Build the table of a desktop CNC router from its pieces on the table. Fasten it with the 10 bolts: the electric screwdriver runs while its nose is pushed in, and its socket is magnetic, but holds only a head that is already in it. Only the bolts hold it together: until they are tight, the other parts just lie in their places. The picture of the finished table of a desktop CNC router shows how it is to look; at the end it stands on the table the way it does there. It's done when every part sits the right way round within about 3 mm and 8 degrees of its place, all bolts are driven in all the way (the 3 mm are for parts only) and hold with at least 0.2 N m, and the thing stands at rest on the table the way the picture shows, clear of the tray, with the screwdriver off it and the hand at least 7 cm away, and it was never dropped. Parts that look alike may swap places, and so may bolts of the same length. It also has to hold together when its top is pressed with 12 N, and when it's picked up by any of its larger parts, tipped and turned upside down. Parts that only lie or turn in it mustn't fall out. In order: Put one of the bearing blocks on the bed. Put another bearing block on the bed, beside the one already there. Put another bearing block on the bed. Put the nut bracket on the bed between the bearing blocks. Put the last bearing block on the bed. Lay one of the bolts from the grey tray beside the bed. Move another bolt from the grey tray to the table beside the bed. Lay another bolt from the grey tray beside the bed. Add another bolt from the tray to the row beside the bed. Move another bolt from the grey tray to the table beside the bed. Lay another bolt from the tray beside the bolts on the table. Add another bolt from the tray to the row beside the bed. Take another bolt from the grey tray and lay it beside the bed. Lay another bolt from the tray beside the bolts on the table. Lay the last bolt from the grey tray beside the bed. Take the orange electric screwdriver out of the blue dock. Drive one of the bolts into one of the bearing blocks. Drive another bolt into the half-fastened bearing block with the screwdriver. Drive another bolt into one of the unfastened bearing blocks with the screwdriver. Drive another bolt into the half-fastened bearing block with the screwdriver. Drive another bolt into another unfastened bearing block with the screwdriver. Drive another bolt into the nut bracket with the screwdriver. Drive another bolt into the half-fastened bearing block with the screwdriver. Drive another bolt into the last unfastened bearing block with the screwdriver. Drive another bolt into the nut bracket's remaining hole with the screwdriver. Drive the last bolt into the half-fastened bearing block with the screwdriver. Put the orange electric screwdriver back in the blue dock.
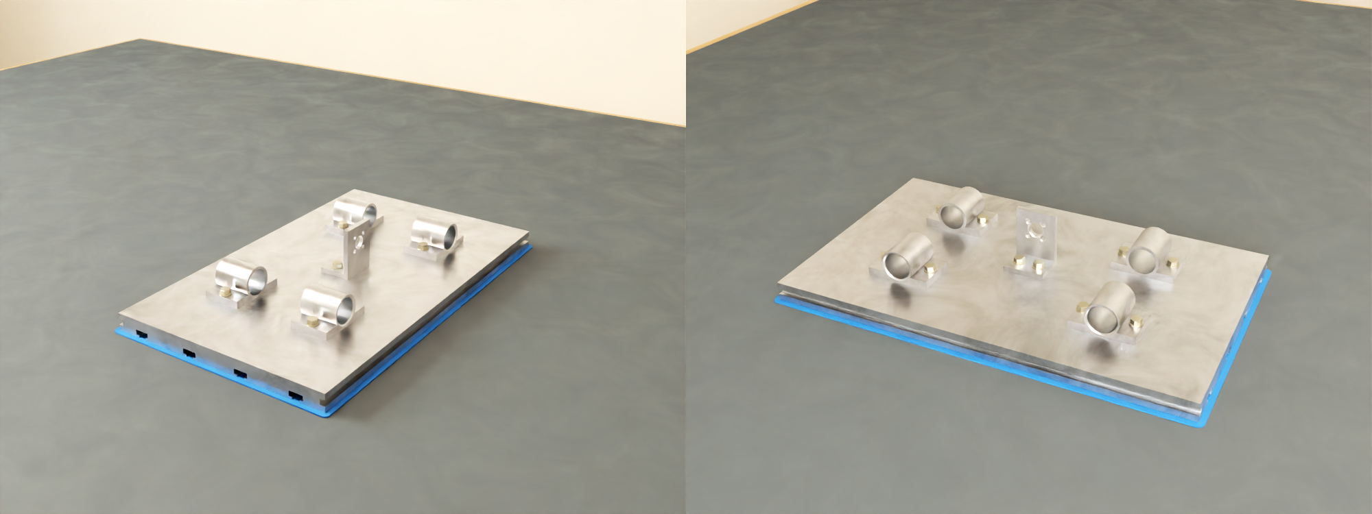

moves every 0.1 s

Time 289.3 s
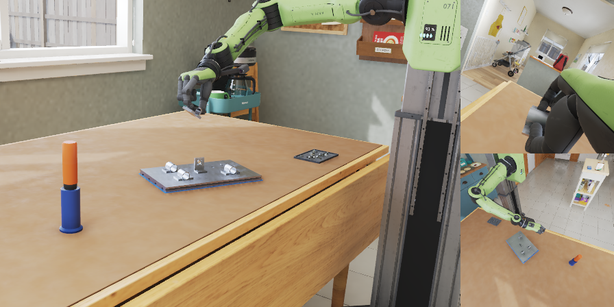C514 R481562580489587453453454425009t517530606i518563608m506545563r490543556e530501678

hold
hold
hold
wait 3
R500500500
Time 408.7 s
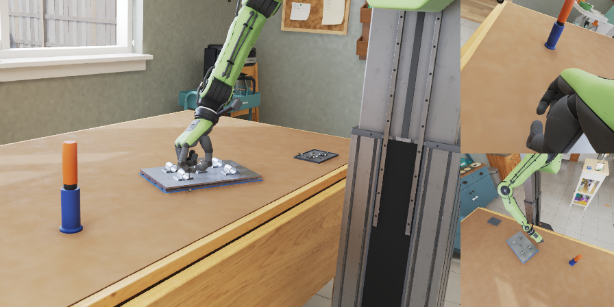C514 R486602583519597486422506438003t517534606i518561608m506543574r490540566e522492632

hold
B495500500
B482500500
B466500500
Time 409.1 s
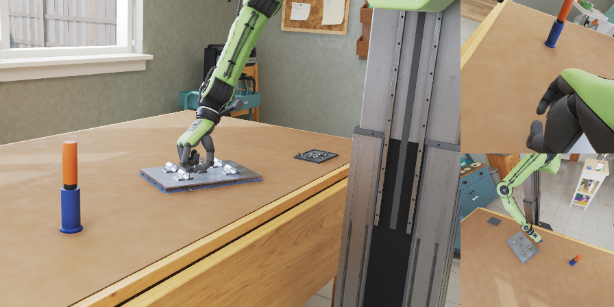C514 R488602586519597486422507438003t517534606i518561608m506543574r490540566e524492634

B455500500
B453500500
B458500500
B471500500
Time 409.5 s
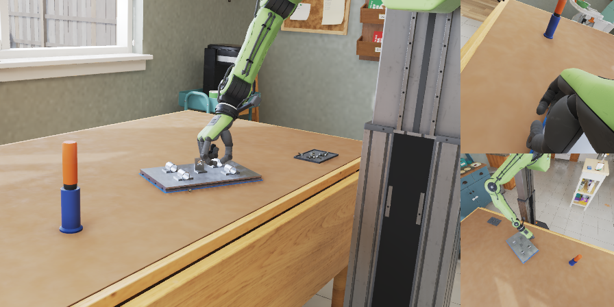C514 R500602603519597485422505438003t517534606i518561608m506543574r490540566e534492650

B488500499
R498501498 B499500494
R499502502501501499500 B501500486
R502503509501502498500 B501500476
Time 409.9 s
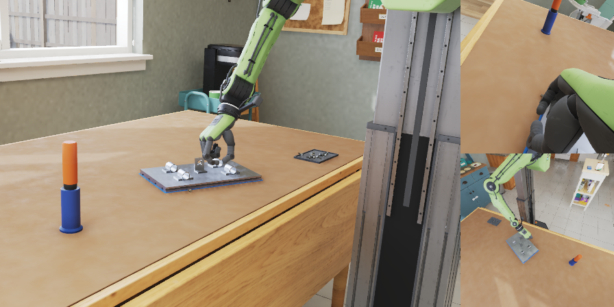C514 R500602606519597486421507440003t517534606i518561608m506543574r490540566e538492654

R506503515500503498500 B500500466
R506504516500503498500 B500500457
R505505515500503498500 B500500450
R505505513500503498500 B500500443
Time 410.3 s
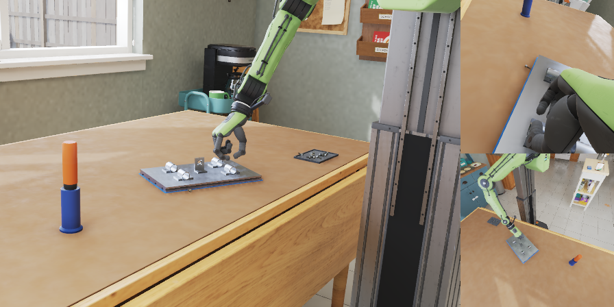C514 R508604625519597482412509454003t517534606i518561608m506543574r490540566e550492662

R505504512500503498500 B500500436
R506503511500503499500 B500500430
R507503511500502499500 B500500425
R507503508500502499500 B500500422
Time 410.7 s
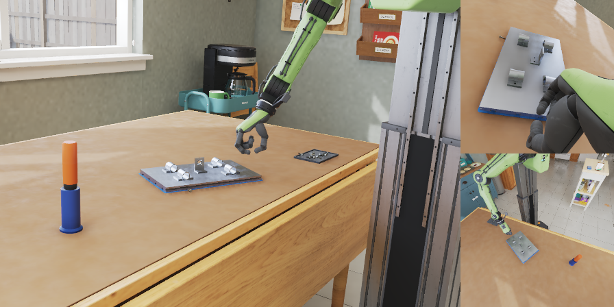C514 R526605653516596477403511479003t517534606i518561608m506543574r490540566e571492673

R505502506500502499500 B500500419
R503501504 B500500418
R503501502500501500500 B500500417
B500500418
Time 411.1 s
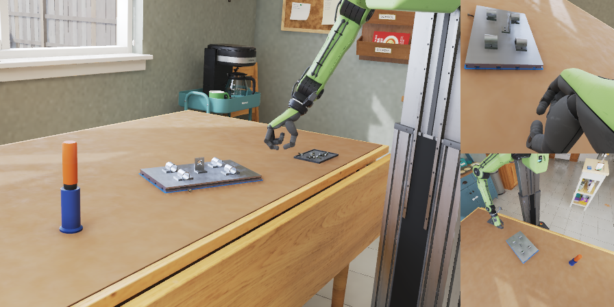C514 R550606673510596474401512506003t517534606i518561608m506543574r490540566e597492680

B500500421
R498499499 B500500424
R495498497500499500500 B500500428
R493498497501498501500 B500500433
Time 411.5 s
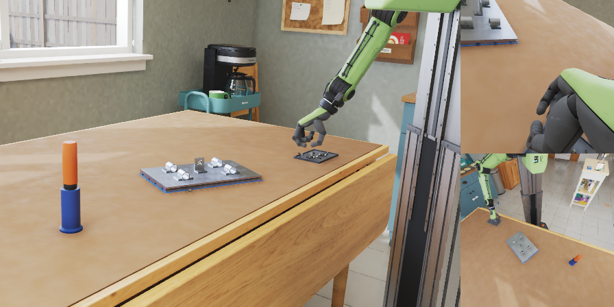C514 R573606684504596472404512527003t517534606i518561608m506543574r490540566e622492681

R493498497501498501500 B500500440
R491497496501498501500 B500500447
R489496495501498501500 B500500454
R487496495501497501500 B500500463
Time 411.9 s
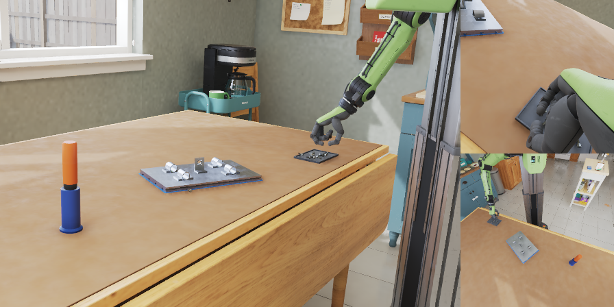C514 R586605687499596473408510538003t517534606i518561608m506543574r490540566e639492679

R486496495501497501500 B500500472
R485496496502497501500 B500500482
R485495495502497501500 B500500491
R485495496502497501500
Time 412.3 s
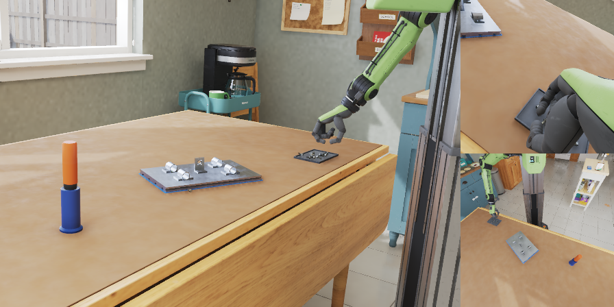C514 R586603687498597475408508539003t517534606i518561608m506543574r490540566e644492678

R487495496501497501500
R492497497
R496498498500499501500
hold
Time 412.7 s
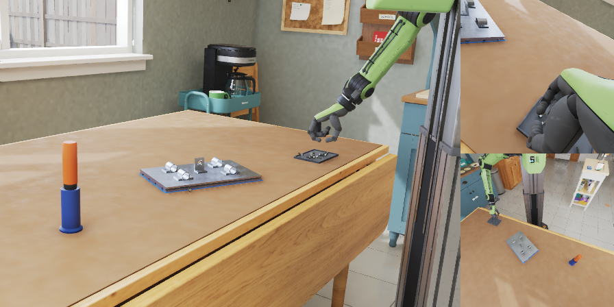C514 R582602685497597476407506536003t517534606i518561608m506543574r490540566e643492679

R500500500
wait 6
R500500500
R500502505501502500500
R499506511502504500500
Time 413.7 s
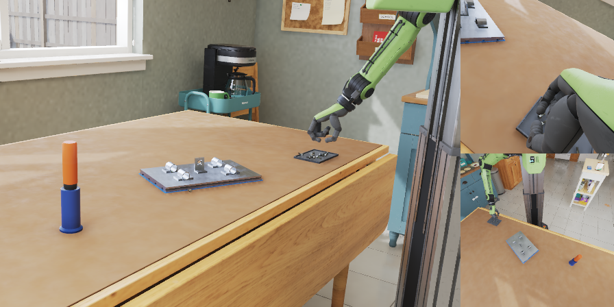C514 R582602686497597477407506537003t517534606i518561608m506543574r490540566e643492679

R499509517503506500500
R500511520503507500500
R500513522504508500500
R501514523504509500500
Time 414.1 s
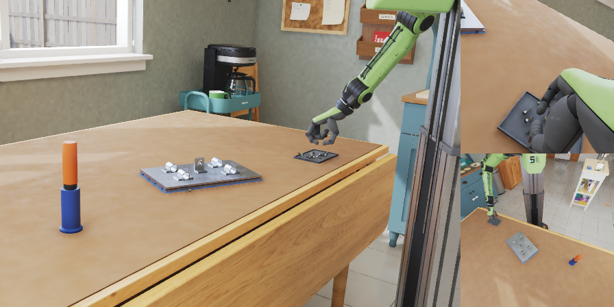C514 R582607695494598481411504546003t517534606i518561608m506543574r490540566e641497676

R502514522504509500500
R502513519503508499500
R501511516503507499500
R501509513502506500500
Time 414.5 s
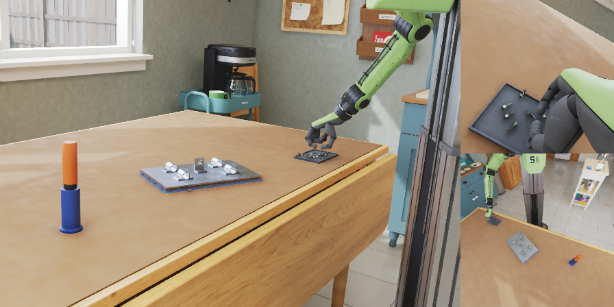C514 R582612703493599486418502557003t517534606i518561608m506543574r490540566e638503673

R501506508501504500500
R500502503
hold
hold
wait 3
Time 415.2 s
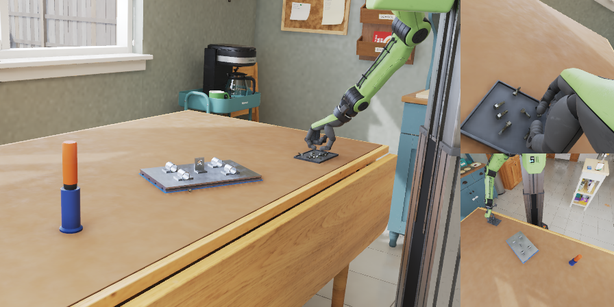C514 R582613705493599488420501560003t517534606i518561608m506543574r490540566e637505672

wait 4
R499500499
R495503497
R490505496501500501500
R490507496501501501500
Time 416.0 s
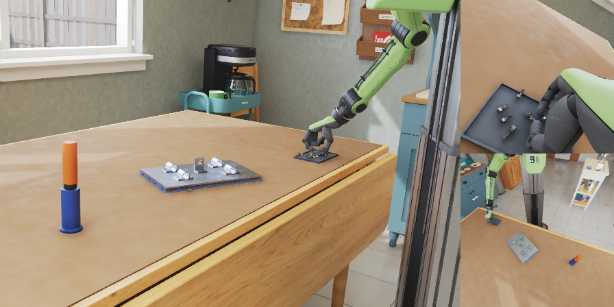C514 R580615704491599489420500560003t517534606i518561608m506543574r490540566e637507671

R493507497501501500500
R497506498501500500500
R498505500
R500504500
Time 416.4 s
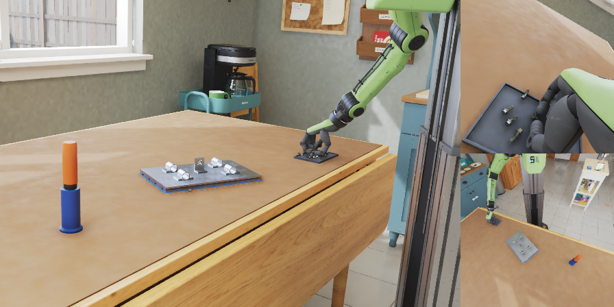C514 R578617704491599490420499560003t517534606i518561608m506543574r490540566e635510669

R500503500500500500500
R500502500
R500501500500500500500
R500501500
hold
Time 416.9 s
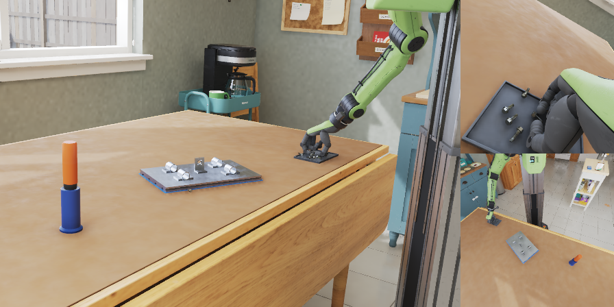C514 R578618704491599490420498560003t518534606i518561608m506543574r490540566e635511668

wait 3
Rt500499501
Rt500504500i500495500
hold
Ri500495500
Ri501495500
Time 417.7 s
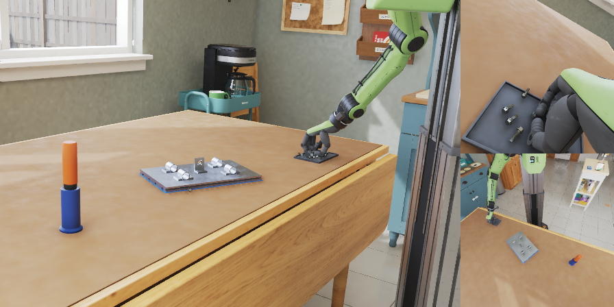C514 R578618704491599490420498560000t518537606i518557608m506543574r490540566e634511668

Ri501495500
Rt500501500
Rt500499500i500499500
Rt500500499i500499499m500500499
